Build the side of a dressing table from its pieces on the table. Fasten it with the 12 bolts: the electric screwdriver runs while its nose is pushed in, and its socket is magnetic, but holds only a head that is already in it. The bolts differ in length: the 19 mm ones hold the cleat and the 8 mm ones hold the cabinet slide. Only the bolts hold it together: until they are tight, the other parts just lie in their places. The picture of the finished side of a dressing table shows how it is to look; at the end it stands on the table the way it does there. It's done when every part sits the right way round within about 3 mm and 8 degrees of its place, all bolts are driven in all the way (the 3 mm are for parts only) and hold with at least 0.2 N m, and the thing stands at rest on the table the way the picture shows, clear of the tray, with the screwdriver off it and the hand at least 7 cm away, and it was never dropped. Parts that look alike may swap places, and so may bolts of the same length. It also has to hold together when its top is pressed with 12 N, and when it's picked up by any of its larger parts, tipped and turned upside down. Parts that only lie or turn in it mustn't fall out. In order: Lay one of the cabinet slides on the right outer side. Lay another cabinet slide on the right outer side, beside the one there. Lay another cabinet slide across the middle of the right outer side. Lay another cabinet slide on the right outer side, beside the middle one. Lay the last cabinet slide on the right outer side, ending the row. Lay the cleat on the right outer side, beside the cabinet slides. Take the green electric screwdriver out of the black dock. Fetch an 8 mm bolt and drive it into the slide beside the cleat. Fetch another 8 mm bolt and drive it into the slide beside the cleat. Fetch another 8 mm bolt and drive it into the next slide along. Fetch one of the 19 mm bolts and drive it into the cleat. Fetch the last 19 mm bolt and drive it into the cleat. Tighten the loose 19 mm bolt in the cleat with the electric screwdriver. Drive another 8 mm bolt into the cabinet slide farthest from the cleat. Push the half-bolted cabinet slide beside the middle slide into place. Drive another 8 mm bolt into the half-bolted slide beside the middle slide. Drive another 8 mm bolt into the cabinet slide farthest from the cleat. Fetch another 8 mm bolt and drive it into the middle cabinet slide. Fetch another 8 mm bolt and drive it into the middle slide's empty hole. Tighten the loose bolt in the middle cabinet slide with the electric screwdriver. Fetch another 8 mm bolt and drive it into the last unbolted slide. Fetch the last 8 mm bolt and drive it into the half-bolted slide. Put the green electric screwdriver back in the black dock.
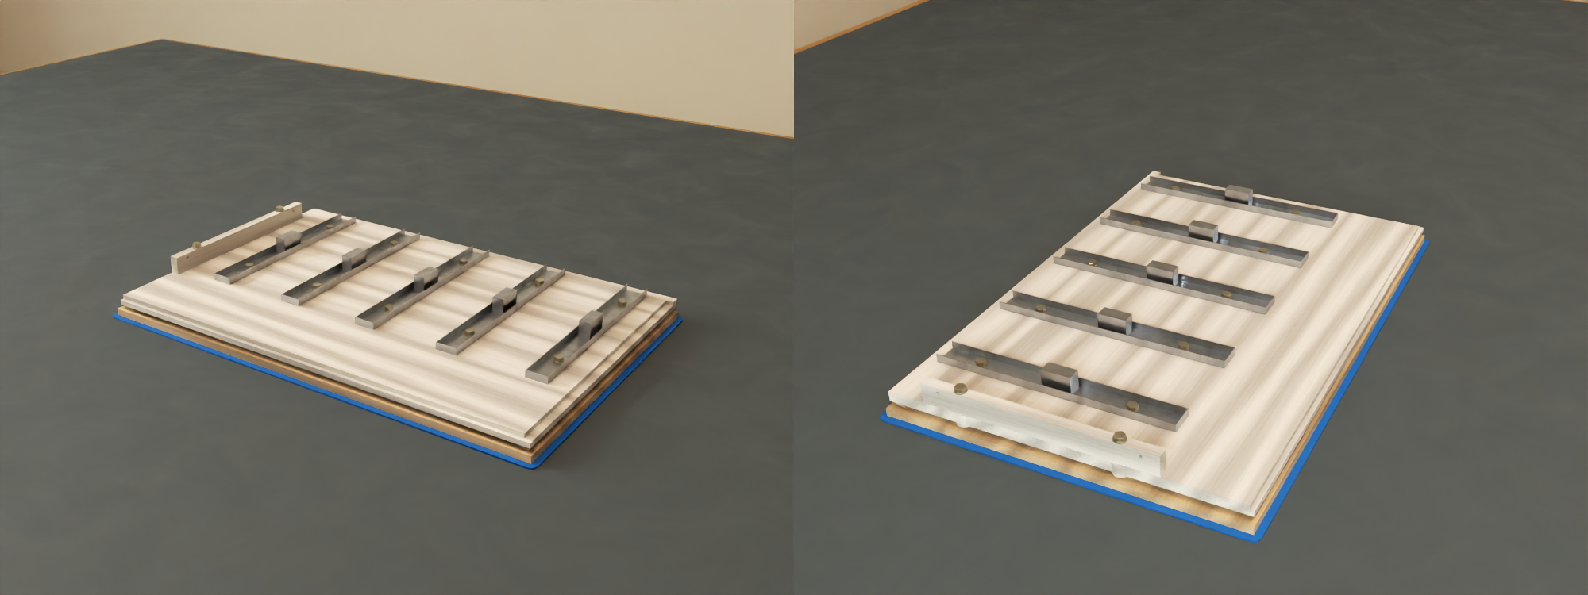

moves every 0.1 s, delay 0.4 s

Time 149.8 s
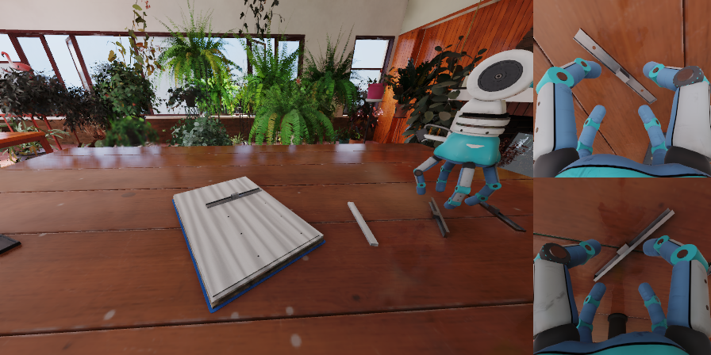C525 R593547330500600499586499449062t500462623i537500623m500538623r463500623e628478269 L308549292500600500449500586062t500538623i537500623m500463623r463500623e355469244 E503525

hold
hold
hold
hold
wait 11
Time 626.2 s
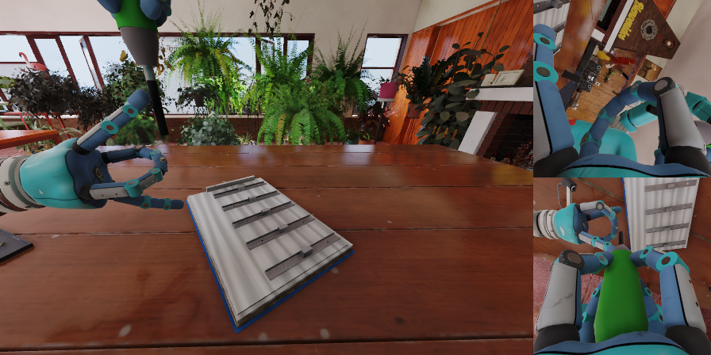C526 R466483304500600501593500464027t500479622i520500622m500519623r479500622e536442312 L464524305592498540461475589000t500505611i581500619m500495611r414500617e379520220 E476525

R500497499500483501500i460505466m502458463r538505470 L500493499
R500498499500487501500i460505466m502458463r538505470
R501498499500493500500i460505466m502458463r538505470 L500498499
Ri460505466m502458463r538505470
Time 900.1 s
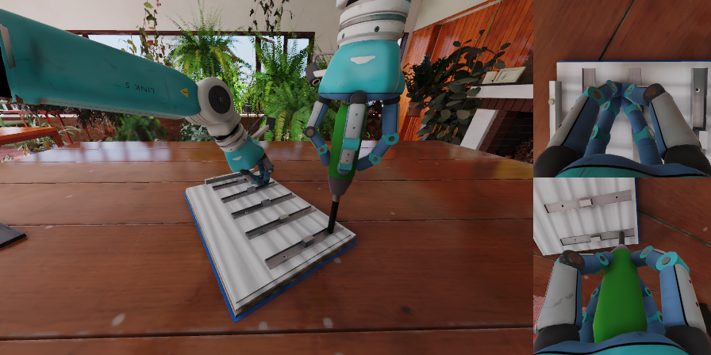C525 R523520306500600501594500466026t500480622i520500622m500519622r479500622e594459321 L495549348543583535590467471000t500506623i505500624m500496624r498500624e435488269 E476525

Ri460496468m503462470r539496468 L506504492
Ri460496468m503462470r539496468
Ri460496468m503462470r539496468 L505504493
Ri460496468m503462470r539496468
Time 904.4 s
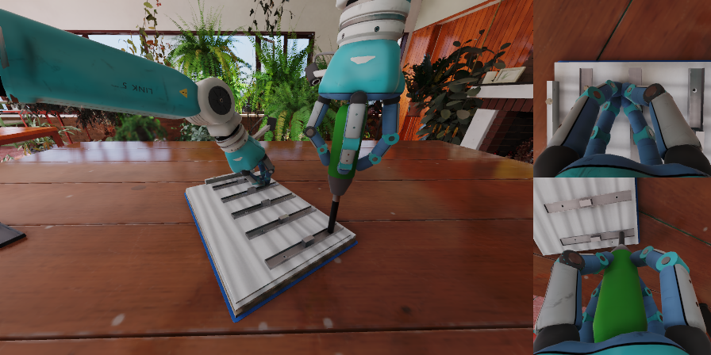C525 R523520306500600500594500466026t500480622i520500622m500519622r479500622e594459321 L495549347542583536590467471000t500506623i505500624m500496624r498500624e434488269 E476525

Ri460496467m503461469r539496468
Ri460496467m503461469r539496468 L506506492
Ri460496468m503461469r539496468 L506506491
Ri460496468m503461469r539496468 Lm500540452
Ri460496468m503461469r539496468
Ri460496467m503461469r539496468 L505506493
Ri460496467m503461469r539496468
Ri460496468m503461469r539496468
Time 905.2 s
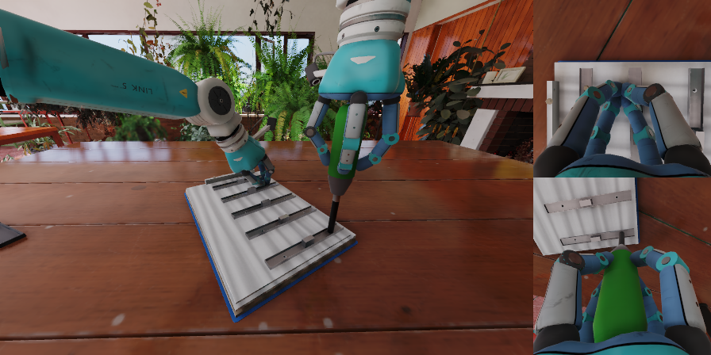C525 R523520306500600500594500466026t500480622i520500622m500519622r479500622e594459321 L495549347542583536590467471000t500506623i505500624m500496624r498500624e434488269 E476525

Ri460496468m503461469r539496468
Ri460496468m503461469r539496468
Ri460496468m503461469r539496468
Ri460496467m503461469r539496468
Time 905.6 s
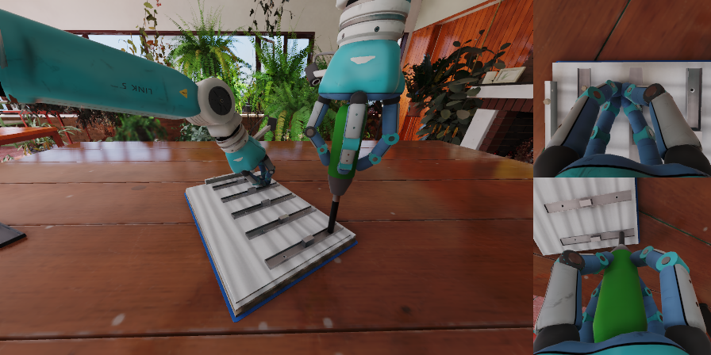C525 R523520306500600500594500466026t500480622i520500622m500519622r479500622e594459321 L496549347543583536590467471000t500506623i505500624m500496624r498500624e434488269 E476525

Ri460496467m503461469r539496468
Ri460496468m503461469r539496468 L505505493
Ri460496468m503461469r539496468
Ri460496468m503461469r539496468
Ri460496467m503461469r539496468
Ri460496467m503461469r539496468
Ri460496468m503461469r539496468
Ri460496468m503461469r539496468
Ri460496468m503461469r539496468
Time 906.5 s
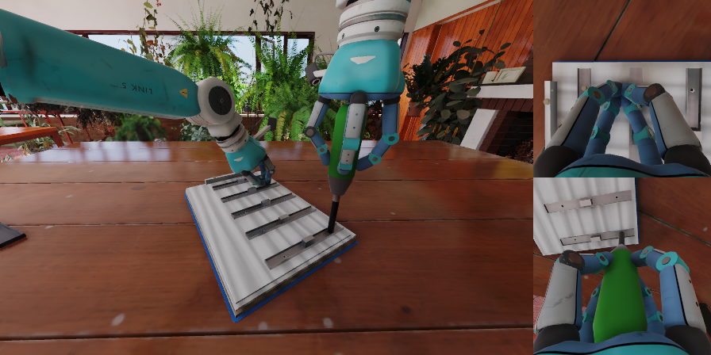C525 R523520306500600500594500466026t500480622i520500622m500519622r479500622e594459321 L496549347543583536590467471000t500506623i505500624m500496624r498500624e434488269 E476525

Ri460496467m503461469r539496468
Ri460496467m503461469r539496468
Ri460496468m503461469r539496468
Ri460496468m503461469r539496468 L506505492
Ri460496468m503461469r539496468
Ri460496467m503461469r539496468
Ri460496467m503461469r539496468
Ri460496468m503461469r539496468
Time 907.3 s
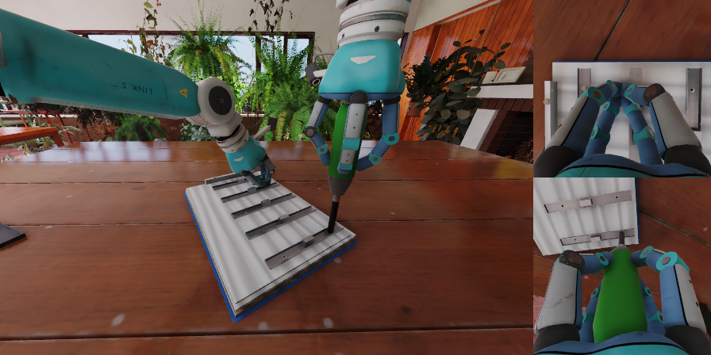C525 R523520306500600500594500466026t500480622i520500622m500519622r479500622e594459321 L496549347543583536590467471000t500506623i505500624m500496624r498500624e434488269 E476525

Ri460496468m503461469r539496468
Ri460496468m503461469r539496468
Ri460496467m503461469r539496468
Ri460496467m503461469r539496468
Ri460496468m503461469r539496468
Ri460496468m503461469r539496468
Ri460496468m503461469r539496468 L506506492
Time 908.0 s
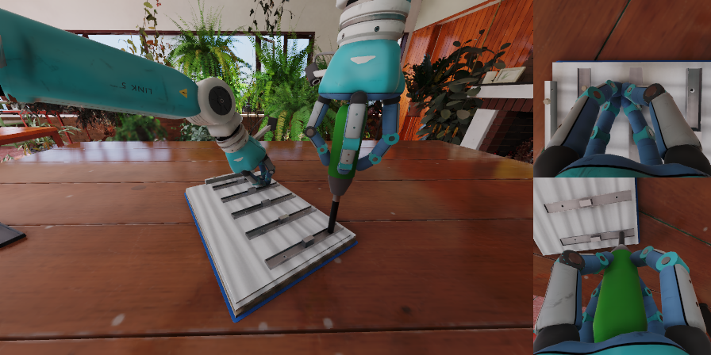C525 R523520306500600500594500466026t500480622i520500622m500519622r479500622e594459321 L496549347542583536590467471000t500506623i505500624m500496624r498500624e434488269 E476525

Ri460496467m503461469r539496468
Ri460496467m503461469r539496468 L506506491
Ri460496468m503461469r539496468
Ri460496468m503461469r539496468
Ri460496468m503461469r539496468
Ri460496467m503461469r539496468
Ri460496467m503461469r539496468
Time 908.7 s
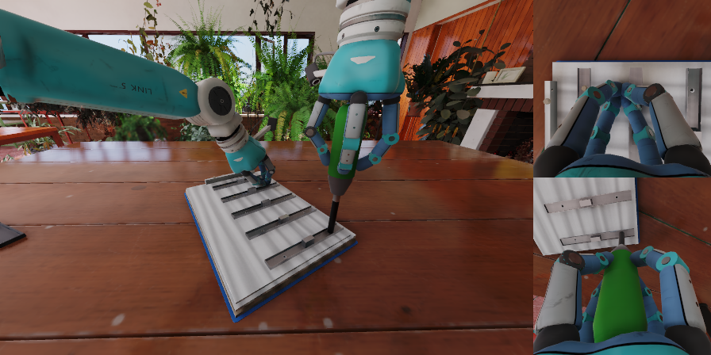C525 R523520306500600500594500466026t500480622i520500622m500519622r479500622e594459321 L496549347542583536590467471000t500506623i505500624m500496624r498500623e434488269 E476525

Ri460496468m503461469r539496468
Ri460496468m503461469r539496468
Ri460496468m503461469r539496468
Ri460496467m503461469r539496468
Ri460496467m503461469r539496468
Ri460496468m503461469r539496468
Ri460496468m503461469r539496468
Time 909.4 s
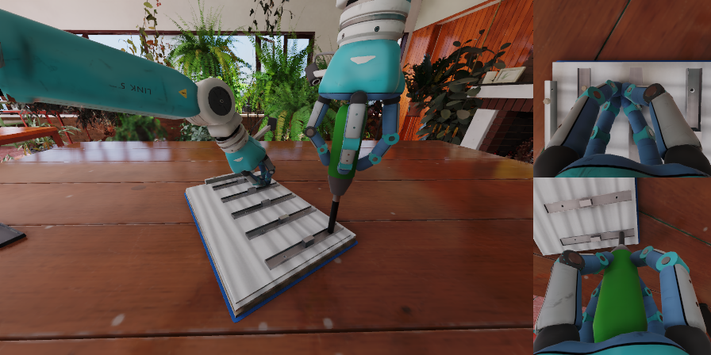C525 R523520306500600500594500466026t500480622i520500622m500519622r479500622e594459321 L496549347542583536590467471000t500506623i505500624m500496624r498500623e434488269 E476525

Ri460496468m503461469r539496468
Ri460496467m503461469r539496468
Ri460496467m503461469r539496468
Ri460496468m503461469r539496468
Ri460496468m503461469r539496468
Ri460496468m503461469r539496468
Ri460496467m503461469r539496468
Ri460496467m503461469r539496468
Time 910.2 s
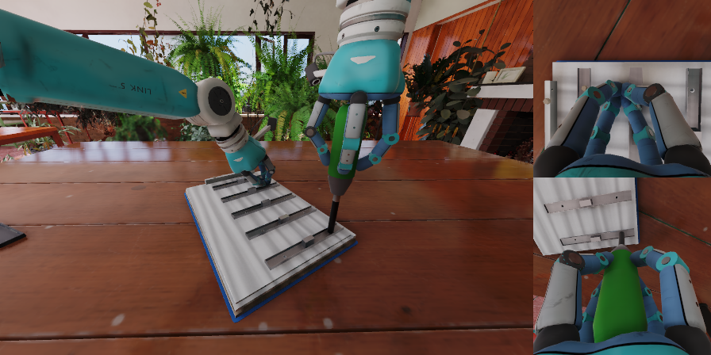C525 R523520306500600500594500466026t500480622i520500622m500519622r479500622e594459321 L496549347542583536590467471000t500506623i505500624m500496624r498500623e434488269 E476525

Ri460496468m503461469r539496468 L506507491
Ri460496468m503461469r539496468 L506507490
Ri460496468m503461469r539496468
Ri460496467m503461469r539496468 L506507491
Ri460496468m503461469r539496468
Ri460496468m503461469r539496468
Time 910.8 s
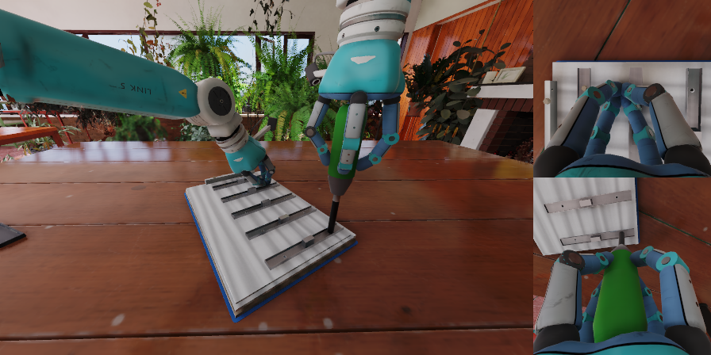C525 R523520306500600500594500466026t500480622i520500622m500519622r479500622e594459321 L496549347542583536590467471000t500506623i505500624m500496624r498500623e434488269 E476525

Ri460496468m503461469r539496468
Ri460496468m503461469r539496468
Ri460496468m503461469r539496468
Ri460496468m503461469r539496468
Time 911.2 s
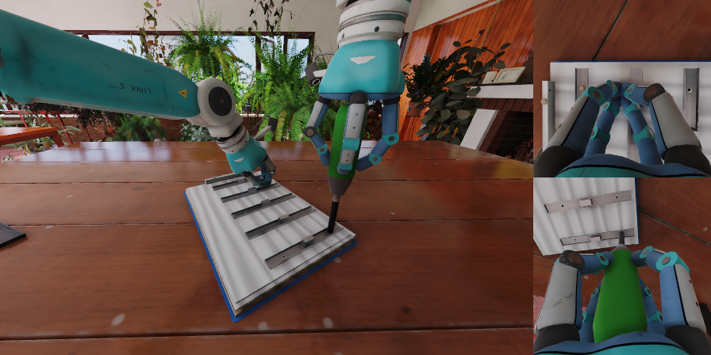C525 R523520306500600500594500466026t500480622i520500622m500519622r479500622e594459321 L496549346543583536590467471000t500506623i505500624m500496624r498500623e434488269 E476525

Ri460496468m503461469r539496468
Ri460496468m503461469r539496468
Ri460496468m503461469r539496468
Ri460496468m503461469r539496468
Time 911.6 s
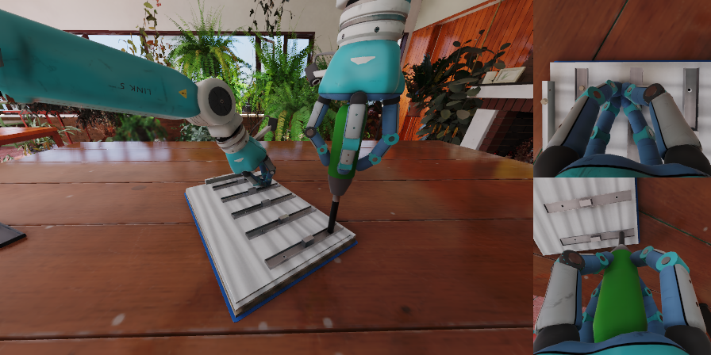C525 R523520306500600501594500466026t500480622i520500622m500519622r479500622e594459321 L496549346543583536590467471000t500506623i505500624m500496624r498500623e434488269 E476525

Ri460496468m503461469r539496468
Ri460496468m503461469r539496468
Ri460496468m503461469r539496468
Ri460496468m503461469r539496468
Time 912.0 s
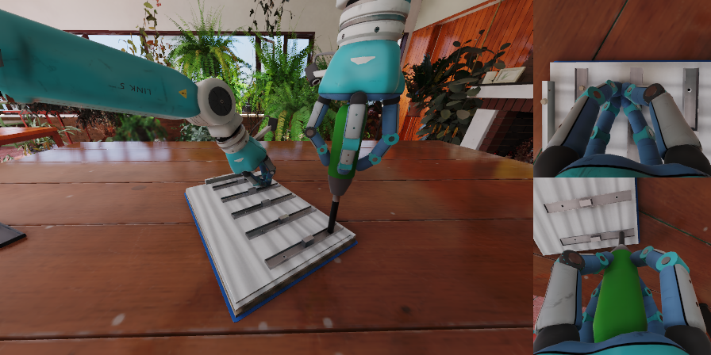C525 R523520306500600501594500466026t500480622i520500622m500519622r479500622e594459321 L496549346543583536590467471000t500506623i505500624m500496624r498500623e434488269 E476525

Ri460496468m503461469r539496468
Ri460496468m503461469r539496468
Ri460496468m503461469r539496468 L505507493
Ri460496468m503461469r539496468
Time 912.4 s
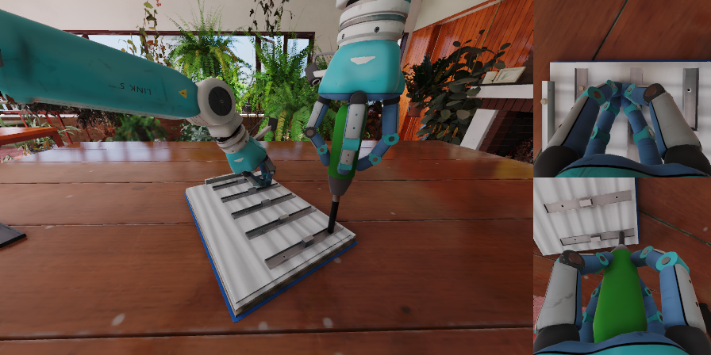C525 R523520306500600501594500466026t500480622i520500622m500519622r479500622e594459321 L496549346543583536590467471000t500506623i505500624m500496624r498500623e434488269 E476525

Ri460496468m503461469r539496468
Ri460496468m503461469r539496468
Ri460496468m503461469r539496468
Ri460496468m503461469r539496468
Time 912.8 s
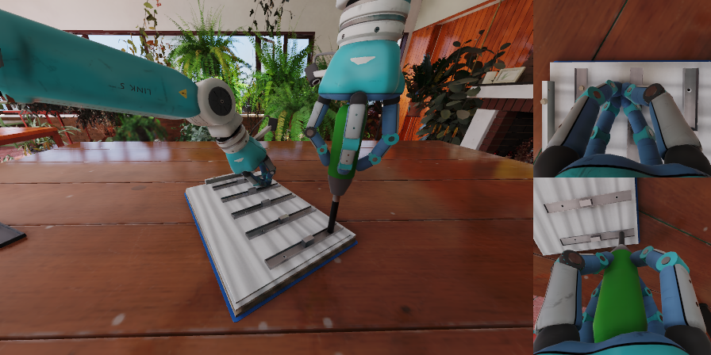C525 R523520306500600501594500466026t500480622i520500622m500519622r479500622e594459321 L496549346543583536590467471000t500506623i505500624m500496624r498500623e434488269 E476525

Ri460496468m503461469r539496468
Ri460496468m503461469r539496468
Ri460496468m503461469r539496468
Ri460496468m503461469r539496468
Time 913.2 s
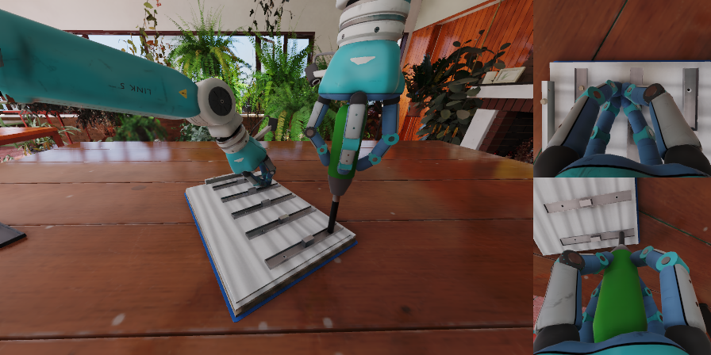C525 R523520306500600501594500466026t500480622i520500622m500519622r479500622e594459321 L496549346543583536590467471000t500506623i505500624m500496624r498500623e434488269 E476525

Ri460496468m503461469r539496468
Ri460496468m503461469r539496468
Ri460496468m503461469r539496468
Ri460496468m503461469r539496468
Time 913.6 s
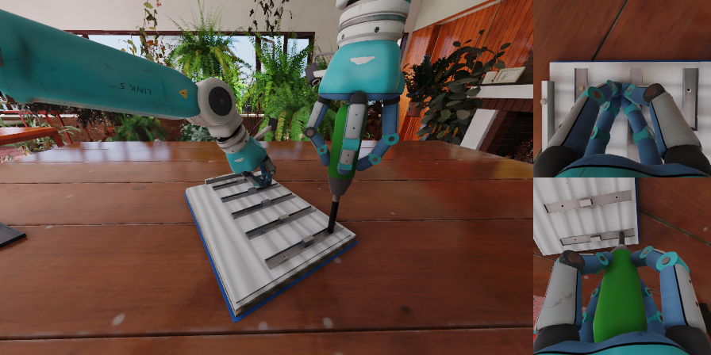C525 R523520306500600501594500466026t500480622i520500622m500519622r479500622e594459321 L496549346543583536590467471000t500506623i505500624m500496624r498500623e434488269 E476525

Ri460496468m503461469r539496468
Ri460496468m503461469r539496468
Ri460496468m503461469r539496468
Ri460496468m503461469r539496468
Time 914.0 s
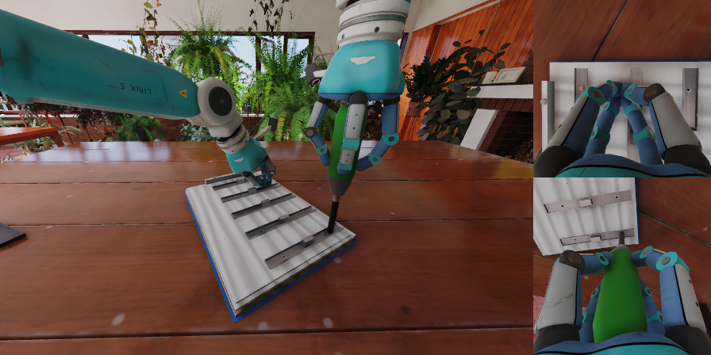C525 R523520306500600501594500466026t500480622i520500622m500519622r479500622e594459321 L496549346543583536590467471000t500506623i505500624m500496624r498500623e434488269 E476525

Ri460496468m503461469r539496468
Ri460496468m503461469r539496468
Ri460496468m503461469r539496468
Ri460496468m503461469r539496468
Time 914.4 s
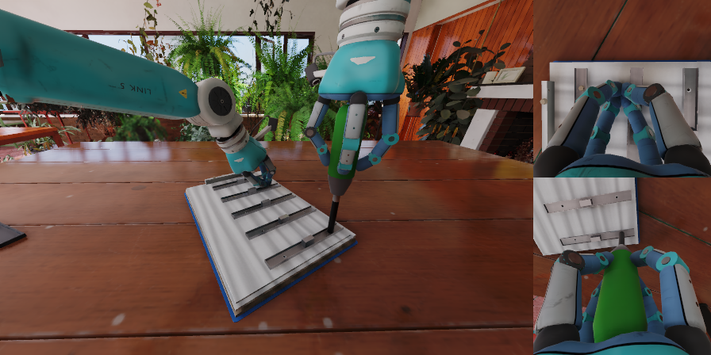C525 R523520306500600501594500466026t500480622i520500622m500519622r479500622e594459321 L496549346543583536590467471000t500506623i505500624m500496624r498500623e434488269 E476525

Ri460496468m503461469r539496468
Ri460496468m503461469r539496468
Ri460496468m503461469r539496468
Ri460496468m503461469r539496468
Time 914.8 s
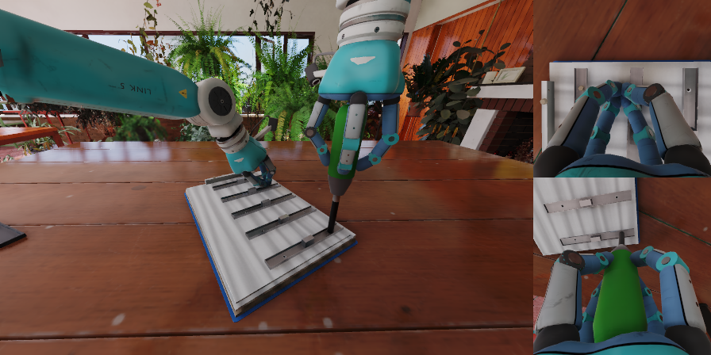C525 R523520306500600501594500466026t500480622i520500622m500519622r479500622e594459321 L496549346543583536590467471000t500506623i505500624m500496624r498500623e434488269 E476525

Ri460496468m503461469r539496468
Ri460496468m503461469r539496468
Ri460496468m503461469r539496468
Ri460496468m503461469r539496468
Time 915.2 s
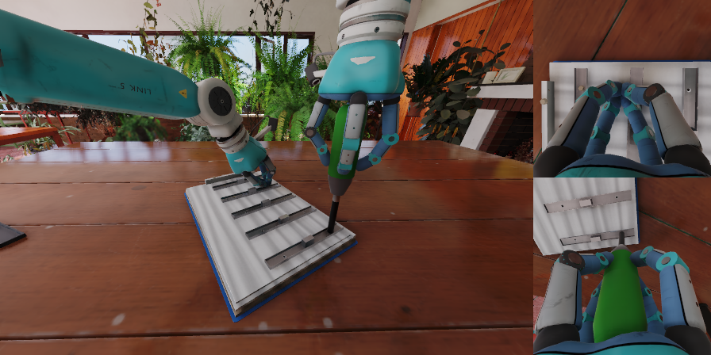C525 R523520306500600501594500466026t500480622i520500622m500519622r479500622e594459321 L496549346543583536590467471000t500506623i505500624m500496624r498500623e434488269 E476525

Ri460496468m503461469r539496468 L504506495
Ri460496468m503461469r539496468 L503505497
Ri460496468m503461469r539496468 L502503498
Ri460496468m503461469r539496468 L501502500
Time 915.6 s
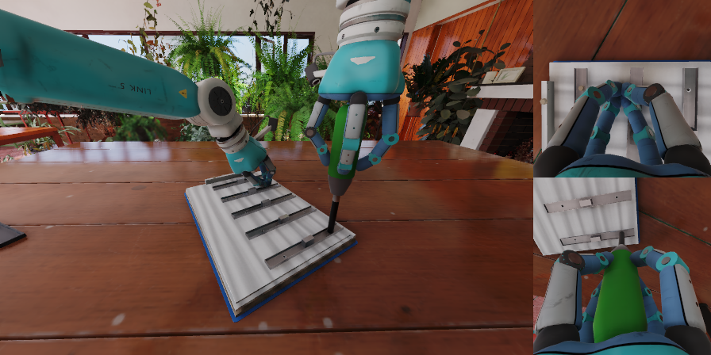C525 R523520306500600501594500466026t500480622i520500622m500519622r479500622e594459321 L496549346543583536590467471000t500506623i505500624m500496624r498500623e434488269 E476525

Ri460496468m503461469r539496468 L500500501
Ri460496468m503461469r539496468 L499497501
Ri460496468m503461469r539496468 L499494501
Ri460496468m503461469r539496468 L500490501
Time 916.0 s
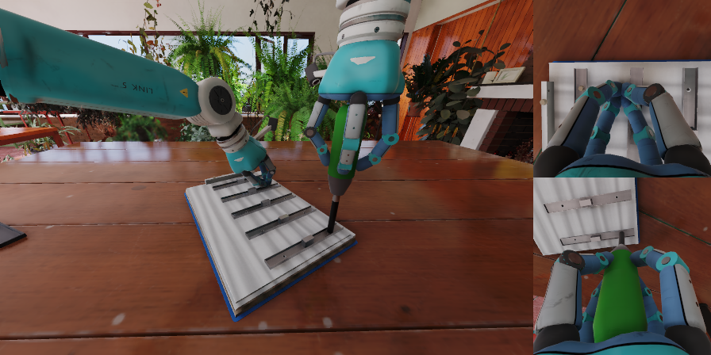C525 R523520306500600501594500466026t500480622i520500622m500519622r479500622e594459321 L496549346543583535589466470000t500506623i505500624m500496624r498500624e434488269 E476525

Ri460496468m503461469r539496468 L501488499
Ri460496468m503461469r539496468 L502488497
Ri460496468m503461469r539496468 L502490495
Ri460496468m503461469r539496468 L503492495
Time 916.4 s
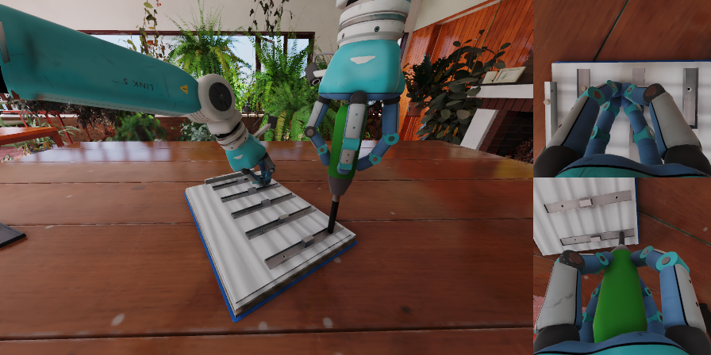C525 R523520306500600500594500466026t500480622i520500622m500519622r479500622e594459321 L496547347543584534589466470000t500506623i505500624m500496624r497500624e435487269 E476525

Ri460496468m503461469r539496468
Ri460496468m503461469r539496468 L500497499
Ri460496468m503461469r539496468 L500498499
Ri460496468m503461469r539496468
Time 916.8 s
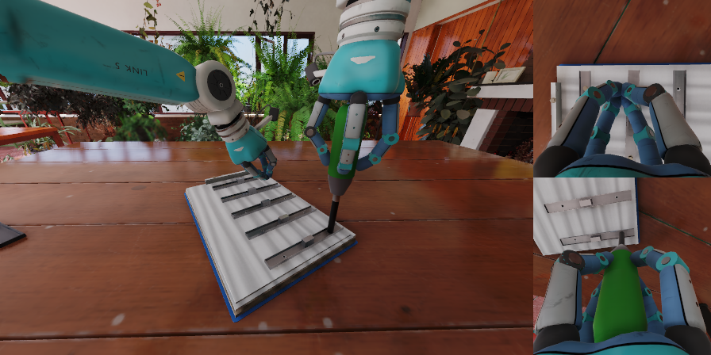C525 R523520306500600501594500466026t500480622i520500622m500519622r479500622e594459321 L497543346543584534589466470000t500506623i505500624m500496624r497500624e433485270 E476525

Ri460496468m503461469r539496468
Ri460496468m503461469r539496468
Ri460496468m503461469r539496468
Ri460496468m503461469r539496468
Ri460496468m503461469r539496468
Ri460496468m503461469r539496468
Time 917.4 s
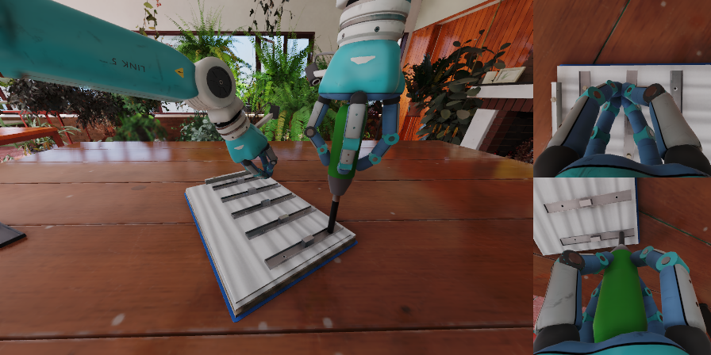C525 R523520306500600501594500466026t500480622i520500622m500519622r479500622e594459321 L497543345543584534589466470000t500506623i505500624m500496624r497500624e432484270 E476525

Ri460496468m503461469r539496468
Ri460496468m503461469r539496468
Ri460496468m503461469r539496468
Ri460496468m503461469r539496468
Ri460496468m503461469r539496468
Ri460496467m503461468r539496468
Ri460496467m503461468r539496468
Ri460496468m503461469r539496468
Ri460496468m503461468r539496468
Ri460496468m503461469r539496468
Ri460496468m503461469r539496468
Ri460496468m503461469r539496468
Ri460496467m503461468r539496468
Ri460496467m503461468r539496468
Ri460496468m503461468r539496468
Ri460496468m503461468r539496468
Ri460496468m503461469r539496468
Ri460496468m503461469r539496468
Ri460496467m503461468r539496468
Ri460496467m503461468r539496468
Ri460496468m503461468r539496468
Ri460496468m503461468r539496468
Ri460496468m503461468r539496468
Ri460496468m503461469r539496468
Ri460496468m503461469r539496468
Ri460496468m503461469r539496468
Ri460496468m503461469r539496468
Ri460496468m503461469r539496468
Ri460497468m503461469r539496468
Ri460497468m503461469r539496468
Ri460497468m503461469r539496468
Ri460497468m503461469r539497468
Ri460497468m503461469r539497468
Ri460497468m503461469r539497468
Ri460497468m503461469r539497468
Ri460497468m503461469r539497468
Ri460497468m503461469r539497468
Ri460497468m503461469r539497468
Ri460497468m503461469r539497468
Ri460497468m503461469r539497468
Ri460497468m503461469r539497468
Ri460497468m503461469r539497468
Ri460497468m503461469r539497468
Ri460497468m503461469r539497468
Ri460497468m503461469r539497468
Ri460497468m503461469r539497468
Ri460497468m503461469r539497468 L502499497
Ri460497468m503461468r539497468 L507499490498500499500
Ri460497468m503461469r539497468 L510500486496500499500
Ri460497468m503461469r539497468 L510503487495500499500
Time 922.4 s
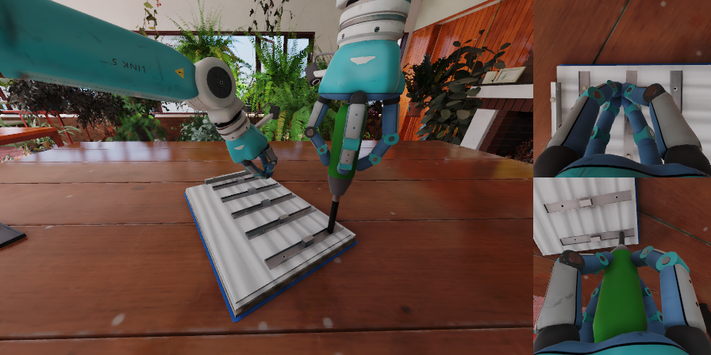C525 R523520306500600501594500466026t500480622i520500622m500519622r479500622e594459321 L497543345543584534589466470000t500506623i505500624m500496624r497500624e432484270 E476525

Ri460497468m503461468r539497468 L508506490496500499500
Ri460497468m503461468r539497468 L504507494
Ri460497468m503461469r539497468 L501507498
Ri460497468m503461469r539497468 L500506500
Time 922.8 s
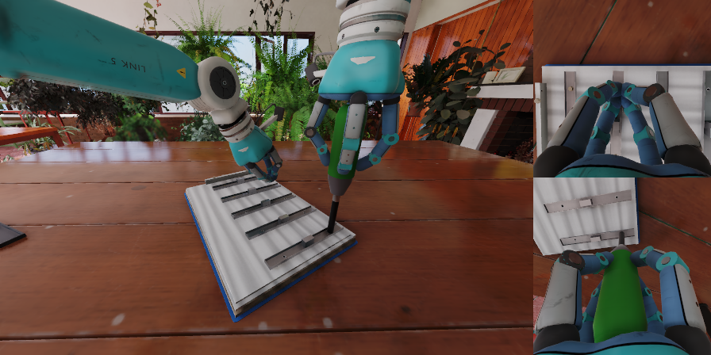C525 R523520306500600501594500466026t500480622i520500622m500519622r479500622e594459321 L500543341544584531589464472000t500506623i505500624m500496624r497500624e432484270 E476525

Ri460497468m503461468r539497468 L500504500
Ri460497468m503461469r539497468
Ri460497468m503461469r539497468
Ri460497468m503461468r539497468
